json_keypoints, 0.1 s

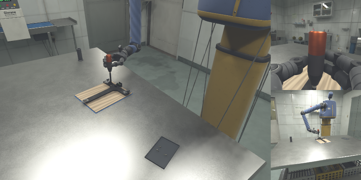R 579 -473 169, 86 51 0, 51 -86 -1, 27, tips 0 -26 176, 15 24 178, -15 24 178. Base. Camera 1064 524 669, -48 -69 -54, -82 57 0
{"arm": {"points": [476.1, -534.4, 169.0, 567.3, -453.0, 169.5, 591.4, -493.6, 169.0], "thumb": [0.0, -25.6, 176.2], "index": [15.2, 24.1, 177.5], "middle": [-15.2, 24.3, 177.7]}, "base": [0.0, 0.0, 0.000]}

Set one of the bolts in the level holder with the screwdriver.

{"arm": {"points": [475.4, -534.4, 166.8, 570.5, -459.3, 166.9, 587.0, -487.2, 166.5], "thumb": [0.0, -5.5, 168.2], "index": [15.2, 7.5, 171.9], "middle": [-15.2, 8.7, 172.0]}}
